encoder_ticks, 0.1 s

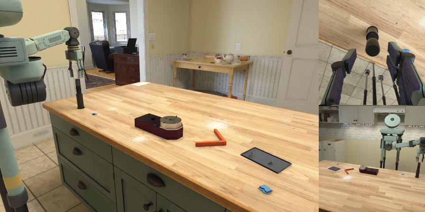R joints -84 104 80 72 79 104 -17, 630 437 980, 0 0 -100, 45 -89 0, 56. Torso joints 620. Base. Camera 4 -860 1222, 69 65 -32, 68 -73 -1
1088,3236,2959,2865,2948,3230,1856,56,620,0,0,2048

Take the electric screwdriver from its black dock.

1081,3224,2966,2883,2954,3217,1848,56,620,0,0,2048
